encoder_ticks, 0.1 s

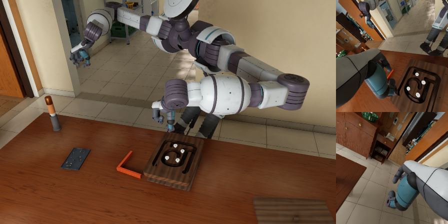R joints 148 76 -112 130 -116 103 -71, 591 -425 277, 0 0 -100, 50 -86 0, 16, tips 24 33 133, 26 84 135, 9 54 92. L joints 127 83 -91 113 -54 78 117, 544 378 273, 0 0 -100, 2 100 0, 16, tips 24 -33 133, 26 -84 135, 9 -55 93. Torso joints 398. Base. Camera 1066 1137 971, -48 -67 -56, -81 59 -2
3735,2909,769,3526,723,3218,1238,16,24,33,133,26,84,135,9,54,92,3497,2998,1016,3338,1431,2930,3380,16,24,-33,133,26,-84,135,9,-55,93,398,0,0,2048

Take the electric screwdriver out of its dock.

3734,2908,769,3525,723,3218,1238,16,24,33,133,25,83,135,9,54,92,3494,2973,1019,3326,1425,2921,3389,16,23,-33,133,26,-84,135,9,-55,93,398,0,0,2048
